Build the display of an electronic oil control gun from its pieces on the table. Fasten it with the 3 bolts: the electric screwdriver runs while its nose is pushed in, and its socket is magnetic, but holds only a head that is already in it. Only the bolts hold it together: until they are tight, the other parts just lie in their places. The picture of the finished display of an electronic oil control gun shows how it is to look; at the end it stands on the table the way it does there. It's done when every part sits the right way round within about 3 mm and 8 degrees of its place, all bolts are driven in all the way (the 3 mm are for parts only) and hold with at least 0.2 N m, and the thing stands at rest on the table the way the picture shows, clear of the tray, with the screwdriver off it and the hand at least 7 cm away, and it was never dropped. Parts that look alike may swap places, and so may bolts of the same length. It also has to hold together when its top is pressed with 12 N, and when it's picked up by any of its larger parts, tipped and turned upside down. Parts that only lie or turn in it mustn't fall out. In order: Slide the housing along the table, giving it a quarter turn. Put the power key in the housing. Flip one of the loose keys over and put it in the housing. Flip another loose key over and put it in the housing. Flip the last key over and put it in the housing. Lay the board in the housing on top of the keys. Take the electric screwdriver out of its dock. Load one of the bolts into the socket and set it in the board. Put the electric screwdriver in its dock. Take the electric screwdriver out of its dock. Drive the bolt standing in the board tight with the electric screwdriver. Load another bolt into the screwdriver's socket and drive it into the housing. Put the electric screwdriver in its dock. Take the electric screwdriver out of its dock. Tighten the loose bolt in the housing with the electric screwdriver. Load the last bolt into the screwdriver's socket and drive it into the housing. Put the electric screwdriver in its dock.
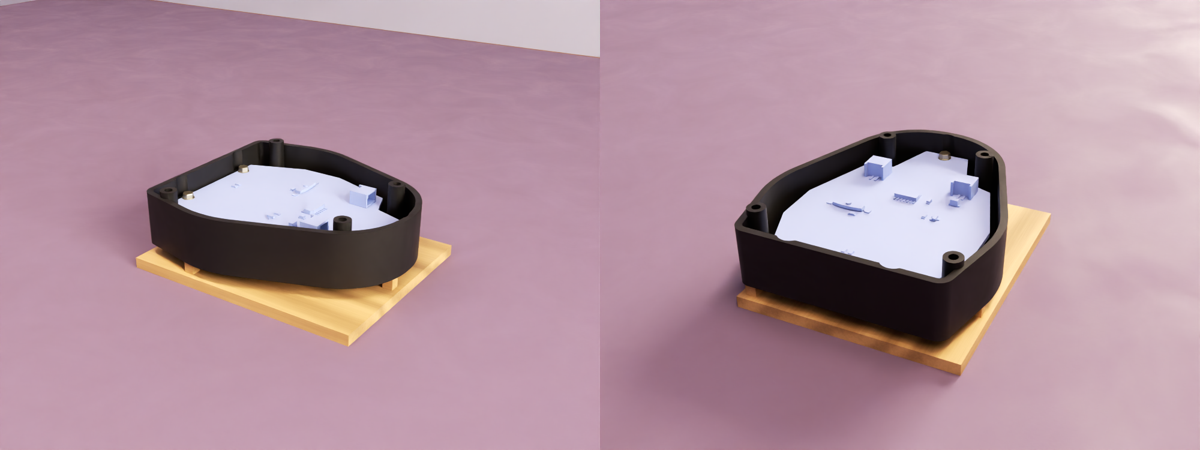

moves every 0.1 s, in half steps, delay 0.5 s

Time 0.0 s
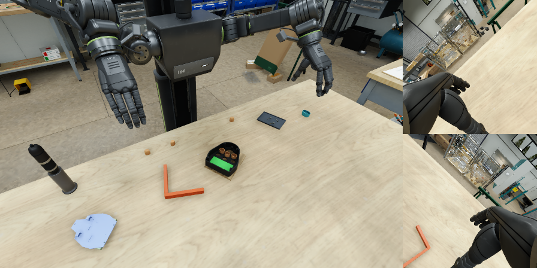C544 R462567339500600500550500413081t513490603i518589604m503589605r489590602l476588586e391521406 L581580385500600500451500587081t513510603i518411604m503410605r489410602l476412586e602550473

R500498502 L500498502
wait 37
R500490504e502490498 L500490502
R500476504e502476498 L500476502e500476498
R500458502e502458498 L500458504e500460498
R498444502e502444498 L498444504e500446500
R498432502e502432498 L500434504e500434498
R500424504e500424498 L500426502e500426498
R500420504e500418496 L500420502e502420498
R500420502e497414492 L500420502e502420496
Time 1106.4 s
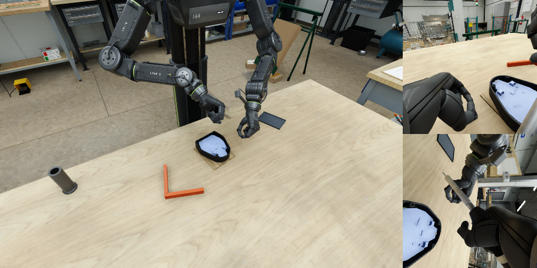C544 R513617382506568427600494503000t534550587i516529561m505529561r492526559l480528555e417580435 L537640390446581477461501592000t514466590i516458591m506463554r492464548l482466544e579588490

R498474506469480520500t495512493
R498474504471480522500t495511494
R498474504469480522500
R498476504469480522500t495512494
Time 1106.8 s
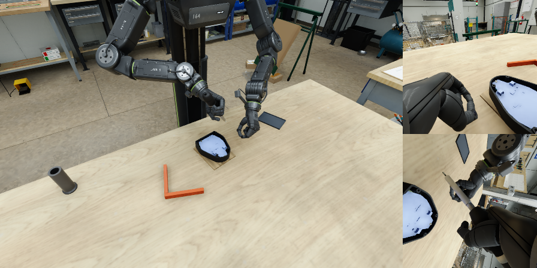C544 R513612382508553416598509515000t534550588i516529561m505529561r492526559l480528555e415577433 L537640390446581477461501592000t514466590i516458591m506463554r492464548l482466544e579588490

R498478504469480520500t494511495
R498488506471482520500
R498510506479486515500t495512493
R500530504487492509500t495511494
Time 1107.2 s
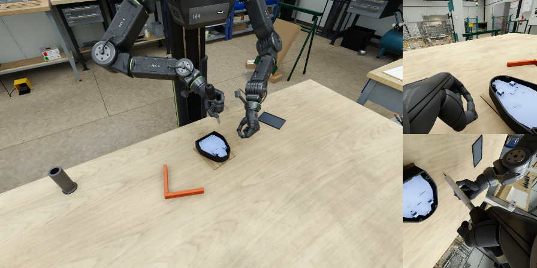C544 R512607382513537408594526523000t534550587i516529561m505529561r492526559l480528555e413574431 L537640390446581477461501592000t514466590i516458591m506463554r492464548l482466544e579588490

R500536502i501507482
R502530504t495512494
R500516504t495511494
R500506504
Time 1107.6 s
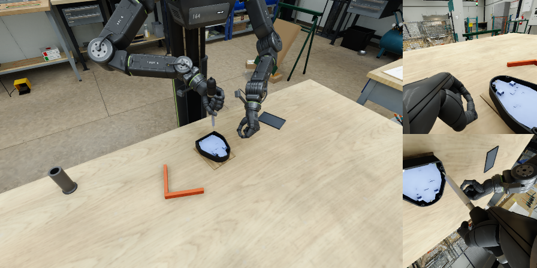C544 R512604383520521404586542528000t534550588i516529561m505529561r492526559l480528555e412572430 L537640390446581477461501592000t514466590i516458591m506463554r492464548l482466544e579588490

Rt495512493i500507482
Rt494511494
Rt494511495
Rt495512494
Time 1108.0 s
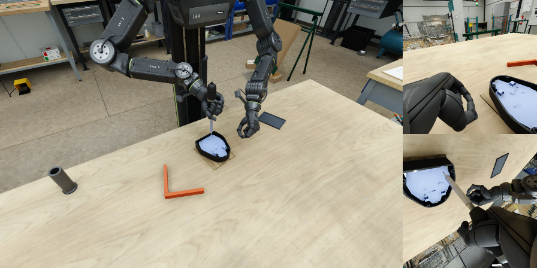C544 R512609382522517404585545528000t534550588i517529561m505529561r492526559l480528555e413574432 L537640390446581477461501592000t514466590i516458591m506463554r492464548l482466544e579588490

Rt495511495
hold
Rt495512493
Rt495511494
hold
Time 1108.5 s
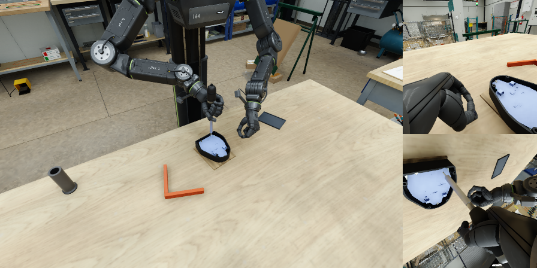C544 R512610382522518404585545528000t534550588i517529561m505529561r492526559l480528555e413574432 L537640390446581477461501592000t514466590i516458591m506463554r492464548l482466544e579588490

Rt495512493
Rt494511494
hold
Rt495512494
Rt495511495
hold
Rt495512493
Rt495511494l502505483
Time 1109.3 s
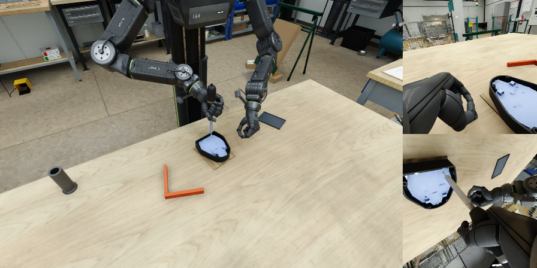C544 R512610382522518404585545528000t534550587i517529561m505529561r492526559l480528555e413574432 L537640390446581477461501592000t514466590i516458591m506463554r492464548l482466544e579588490

Ri499507482l502505482
Rt495512494
Rt494511494
hold
Rt494512493i500507482
R502498504t495511495
R502502506l501504482
R503504510t495512494
R503506510t495511494l501504483
R503506508l501504482
R502506506t495512493
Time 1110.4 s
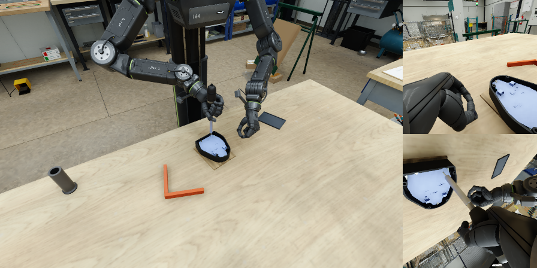C544 R512610382522518404585545528000t534550587i516529561m505529561r492526559l481529555e413575432 L537640390446581477461501592000t514466590i516458591m506463554r492464548l482466544e579588490

R500506504t494511494l502504483
R500506504l501504482
R500506504t495512494
R500506504t495511495l501504483
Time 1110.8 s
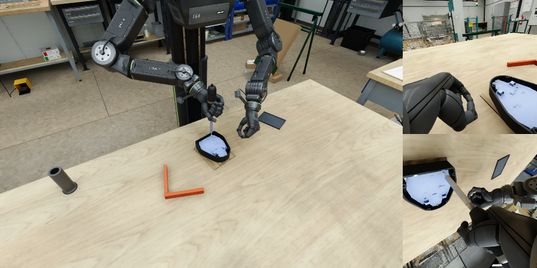C544 R512611383522518404585545528000t534550588i516529561m505529561r492526559l480529555e413576432 L537640390446581477461501592000t514466590i516458591m506463554r492464548l482466544e579588490

R500496502l501504482
Rt495512493
Rt494511494l502505483
Ri501507482
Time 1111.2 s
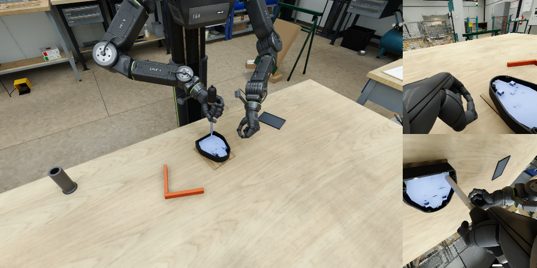C544 R513613384522517404585545528000t534550587i516529561m505529561r492526559l480529555e413576433 L537640390446581477461501592000t514466590i516458591m506463554r492464548l482466544e579588490

Rt495512493
R502498504t495511494
R502498504t495511495l501504482
Rt495512494i500507482m500506480
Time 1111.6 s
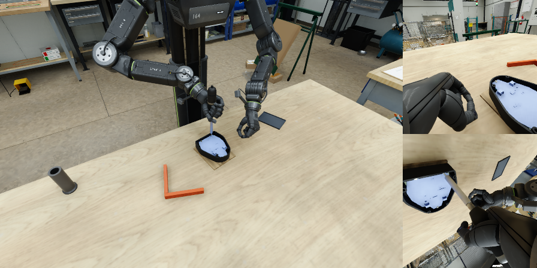C544 R512613384522518404585545528000t534550588i516529561m505529561r492526559l480529555e413576433 L537641390446581477461501592000t514466590i516458591m506463554r492464548l482466544e579588490

Rt495511495l501504483
Rl501504482
Rt495512493
Rt494512494l501504483
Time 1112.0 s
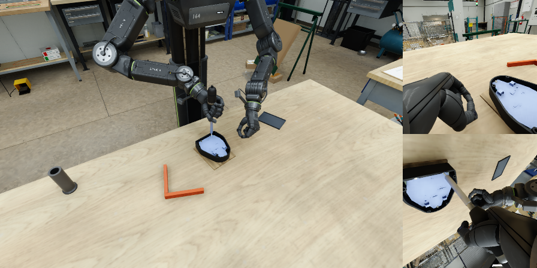C544 R513613384522518404585545528000t534550587i517529561m505529561r492526559l481529555e413576433 L537640390446581477461501592000t514466590i516458591m506463554r492464548l482466544e579588490

Rt494511494l501504482
R498498502t494512493
Rt495511494l501504483
R496500502l501504482
Rt495512494
R496500502t495511494m501506480l502504483
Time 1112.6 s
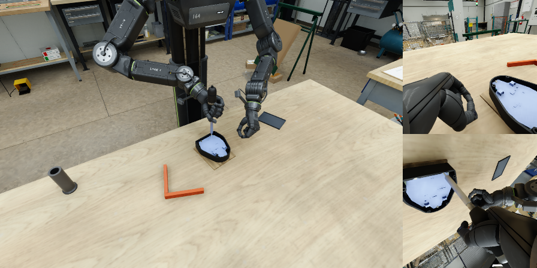C544 R513613384522518404585545528000t534550588i517529561m504529561r492526559l480529555e413576433 L537640390446581477461501592000t514466590i516458591m506463554r492464548l482466544e579588490

R496500502t495511495l501504482
R496500502t495512494r499508479
R496500502t494511494l501504483
R496498502
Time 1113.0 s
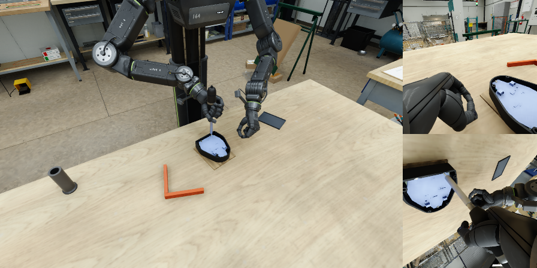C544 R512613384522518404585545528000t534550587i517529561m504529561r492526559l480528555e413576433 L537640390446581477461501592000t514466590i516458591m506463554r492464548l482466544e579588490

Rt495512493
R502496502t495511494
R504496504t495511495i499507482
R506498504t495512494
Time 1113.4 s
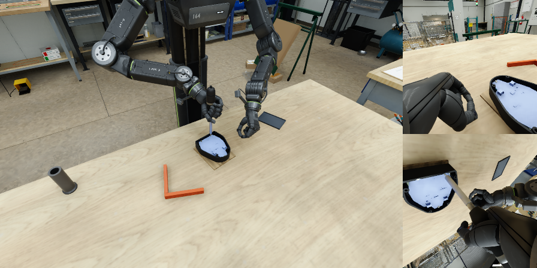C544 R511613384522518404585545528000t534550588i517529561m505529561r492526559l480528555e412575433 L537640390446581477461501592000t514466590i516458591m506463554r492464548l482466544e579588490

R506498504t495511495
R504500504
Rt495512493i500507482
R500500504t494512494r500508479
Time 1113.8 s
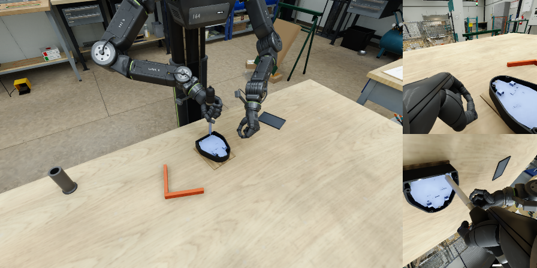C544 R511613383522518404585545528000t534550587i516529561m505529561r492526559l480529555e412576433 L537640390446581477461501592000t514466590i516458591m506463554r492464548l482466544e579588490

Rt494511494l502504482
Rt494512493
Rt495511494
hold
